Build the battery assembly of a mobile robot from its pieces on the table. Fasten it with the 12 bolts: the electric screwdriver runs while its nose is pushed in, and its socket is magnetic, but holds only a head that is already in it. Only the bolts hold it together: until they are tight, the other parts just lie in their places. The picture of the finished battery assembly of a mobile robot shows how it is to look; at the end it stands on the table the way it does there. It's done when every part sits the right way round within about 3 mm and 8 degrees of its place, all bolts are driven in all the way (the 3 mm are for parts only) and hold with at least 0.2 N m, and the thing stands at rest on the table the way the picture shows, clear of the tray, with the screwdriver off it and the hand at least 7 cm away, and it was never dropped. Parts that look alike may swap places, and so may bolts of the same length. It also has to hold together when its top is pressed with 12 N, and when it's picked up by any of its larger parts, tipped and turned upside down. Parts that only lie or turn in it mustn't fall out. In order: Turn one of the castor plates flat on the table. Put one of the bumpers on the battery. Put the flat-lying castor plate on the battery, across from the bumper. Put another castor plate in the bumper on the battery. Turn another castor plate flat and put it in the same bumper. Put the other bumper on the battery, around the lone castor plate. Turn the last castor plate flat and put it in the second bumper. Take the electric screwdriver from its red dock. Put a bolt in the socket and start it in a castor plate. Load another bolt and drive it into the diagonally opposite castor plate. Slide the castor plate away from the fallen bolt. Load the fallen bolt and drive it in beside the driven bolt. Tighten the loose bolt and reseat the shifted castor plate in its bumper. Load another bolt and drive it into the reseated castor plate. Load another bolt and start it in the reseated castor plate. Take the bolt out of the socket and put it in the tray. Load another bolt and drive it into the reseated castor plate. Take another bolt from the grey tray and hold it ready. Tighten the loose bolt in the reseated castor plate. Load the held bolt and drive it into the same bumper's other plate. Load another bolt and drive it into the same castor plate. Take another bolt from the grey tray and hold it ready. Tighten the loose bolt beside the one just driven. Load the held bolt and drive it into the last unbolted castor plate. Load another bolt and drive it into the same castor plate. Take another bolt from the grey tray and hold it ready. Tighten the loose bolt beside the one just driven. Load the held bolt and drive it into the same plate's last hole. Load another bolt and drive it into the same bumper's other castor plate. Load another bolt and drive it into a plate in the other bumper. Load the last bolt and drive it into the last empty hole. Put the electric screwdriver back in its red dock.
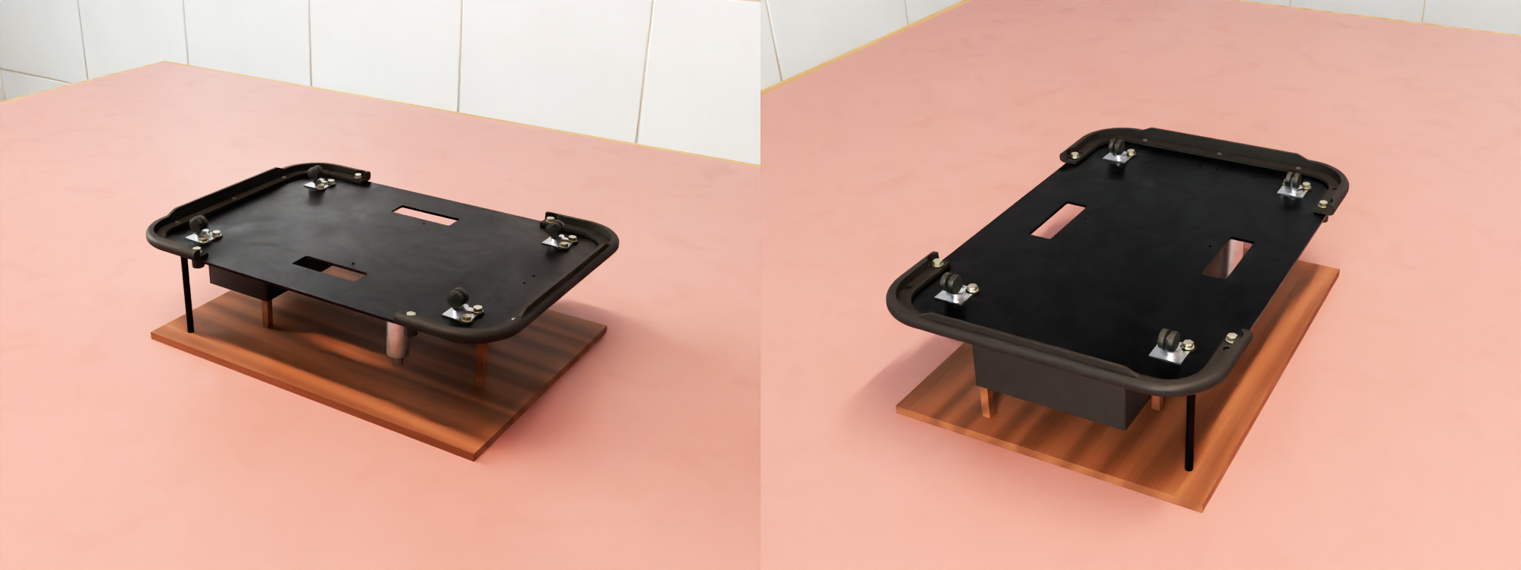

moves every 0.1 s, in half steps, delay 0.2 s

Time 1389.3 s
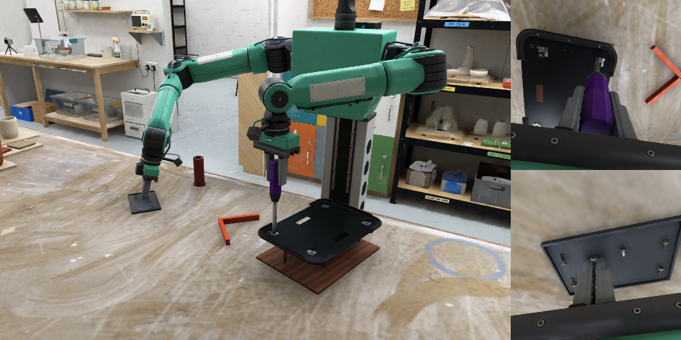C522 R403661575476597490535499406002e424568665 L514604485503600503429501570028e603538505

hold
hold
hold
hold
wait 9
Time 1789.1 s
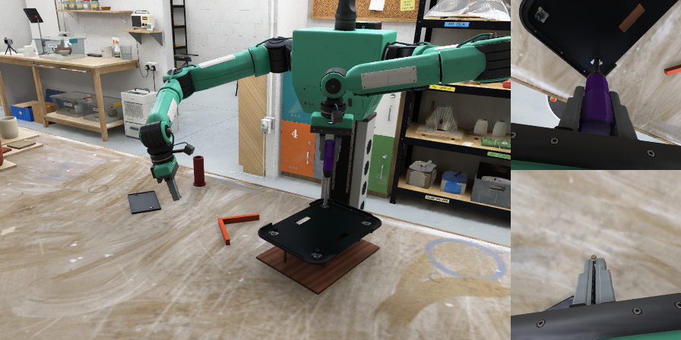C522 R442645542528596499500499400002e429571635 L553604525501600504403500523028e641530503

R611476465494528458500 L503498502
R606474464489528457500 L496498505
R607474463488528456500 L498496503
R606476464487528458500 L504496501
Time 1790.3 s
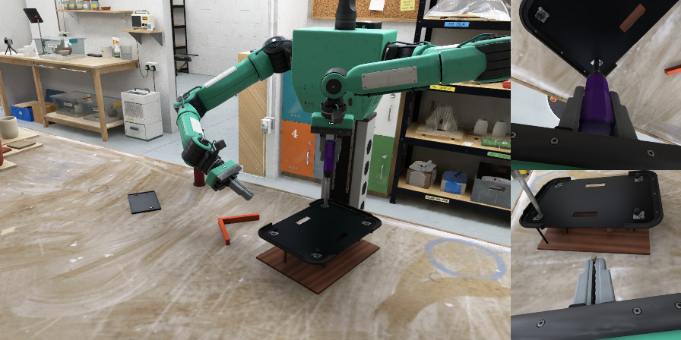C522 R498632521577547456450500413002e438594636 L553604525501600504403500523028e641530503

hold
hold
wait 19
L502500501
L502504501
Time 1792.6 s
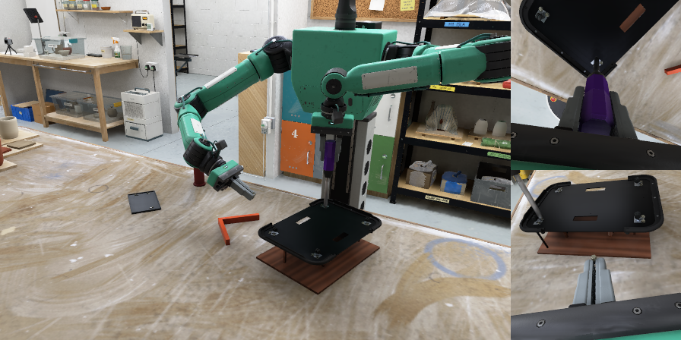C522 R499632521577545455450500414002e438595636 L553604525501600504403500523028e642530503

L502506501
L500508500
L503508500
R500500500 L504506501
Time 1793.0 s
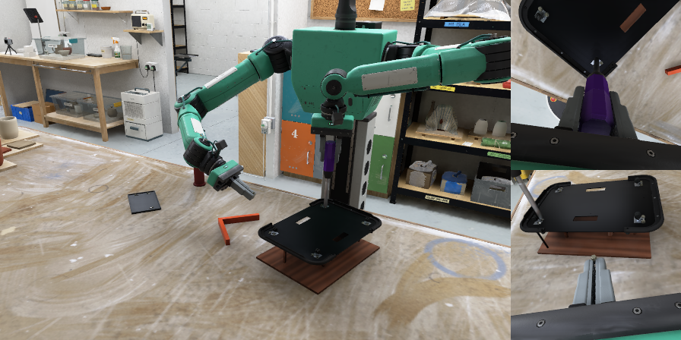C522 R499632521577545455450500414002e438595636 L553605525501600504403500523028e641531503

L503506502
L500506503
hold
L500504497
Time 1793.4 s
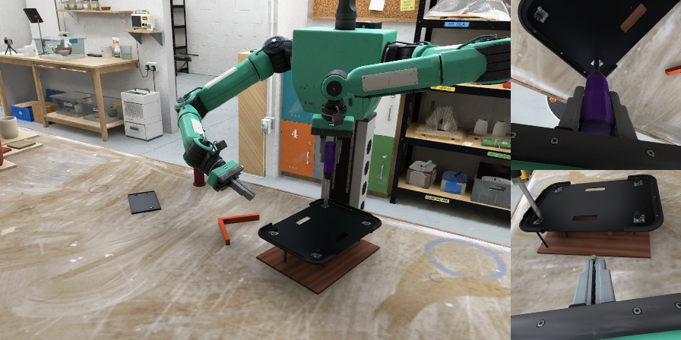C522 R499632521577545455450500414002e438595636 L553606525501600504403500523028e642531503

L502506497
hold
L503504502
L502504504
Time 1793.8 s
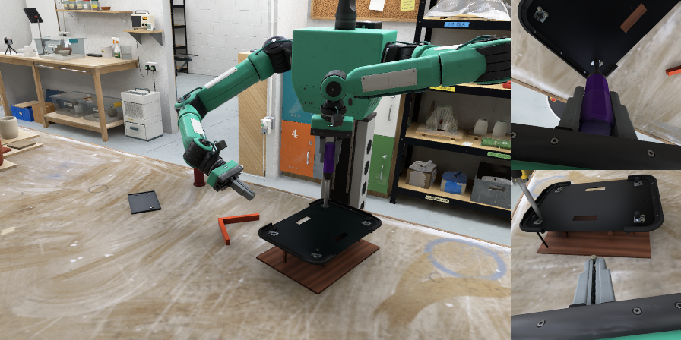C522 R499632521577545455450500414002e438595636 L553606525501600505403500523028e641531503

hold
L500504500
hold
hold
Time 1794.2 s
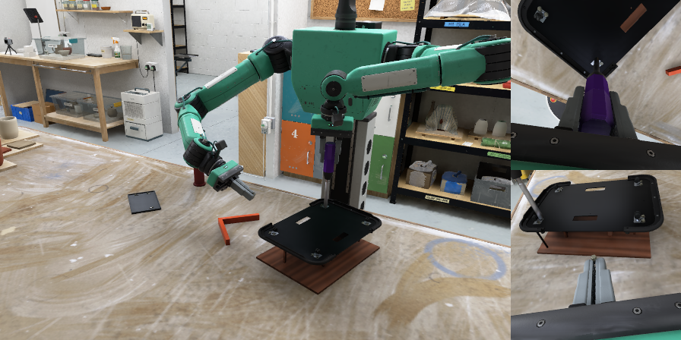C522 R499632521577545455450500414002e438595636 L553606525501600504403500523028e641531503

hold
hold
hold
hold
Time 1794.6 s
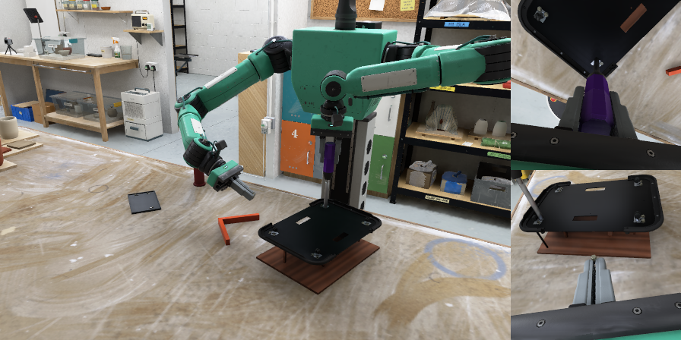C522 R499632521577545455450500414002e438595636 L553606525501600504403500523028e641531503

hold
hold
L502504501
hold
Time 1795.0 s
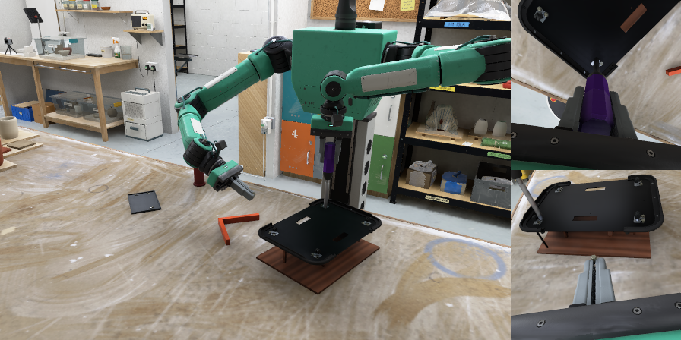C522 R499632521577545455450500414002e438595636 L553606525501600504403500523028e641531503

hold
hold
hold
hold
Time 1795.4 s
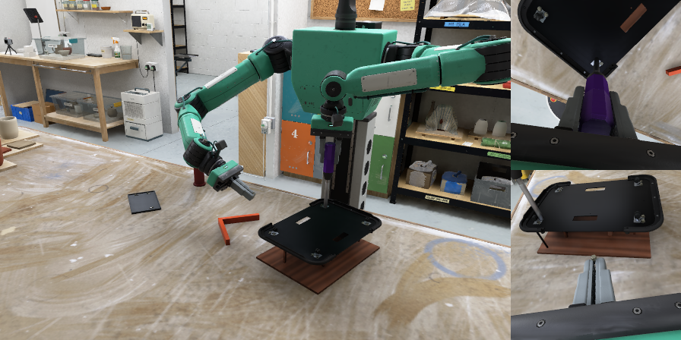C522 R499632521577545455450500414002e438595636 L553606525501600504403500523028e641531503

hold
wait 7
L502504501
hold
L502506501
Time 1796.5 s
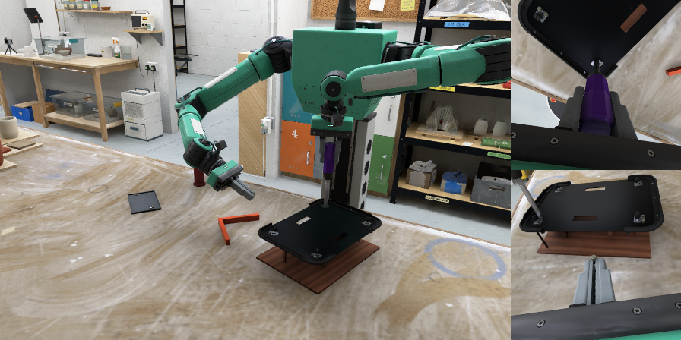C522 R499632521577545455450500414002e438595636 L553606525501600504403500523028e641531503

R502498501
L502506501
L502506501
hold
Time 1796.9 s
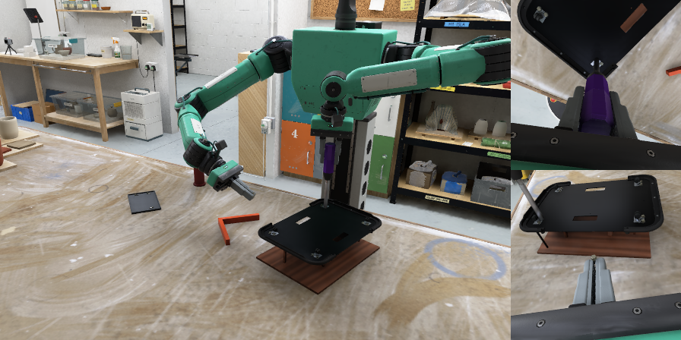C522 R499632521577545455450500414002e438595636 L553606525501600504403500523028e641532503

L500506500
hold
L502506501
L503506500
